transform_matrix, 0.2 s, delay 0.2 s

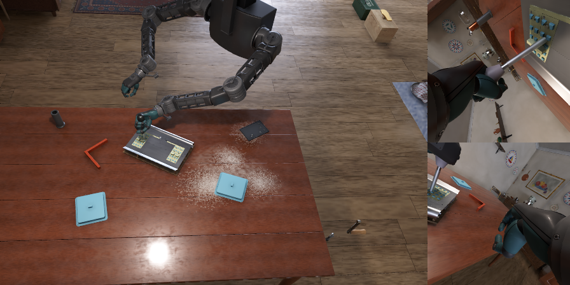R 617 -254 95, 42 0 -91, 91 -1 42, 3, tips 17 34 106, 18 60 108, 6 44 74, -10 40 66. L 775 30 167, 85 52 -7, -51 86 6, 0, tips 36 -63 103, 20 -35 70, 6 -34 70, -9 -31 65. Base. Camera 1327 869 1419, -49 -34 -80, -66 75 8
right matrix: 0.003 0.909 0.417 0.617 1.000 -0.006 0.005 -0.254 0.007 0.417 -0.909 0.095; gripper: 0.003; thumb: 0.017 0.034 0.106; index: 0.018 0.060 0.108; middle: 0.006 0.044 0.074; ring: -0.010 0.040 0.066
left matrix: -0.086 -0.514 0.854 0.775 0.013 0.856 0.516 0.030 -0.996 0.056 -0.067 0.167; gripper: 0.000; thumb: 0.036 -0.063 0.103; index: 0.020 -0.035 0.070; middle: 0.006 -0.034 0.070; ring: -0.009 -0.031 0.065
base: 0.000 0.000 0.000

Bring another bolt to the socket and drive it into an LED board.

right matrix: -0.022 0.947 0.319 0.583 0.994 -0.014 0.110 -0.182 0.109 0.320 -0.941 0.092; thumb: 0.018 0.034 0.107; index: 0.019 0.060 0.108; middle: 0.006 0.044 0.073
left matrix: -0.098 -0.541 0.835 0.771 -0.074 0.841 0.536 0.046 -0.992 -0.009 -0.123 0.202; thumb: 0.035 -0.064 0.102; index: 0.022 -0.044 0.057; middle: 0.005 -0.047 0.060; ring: -0.011 -0.043 0.052
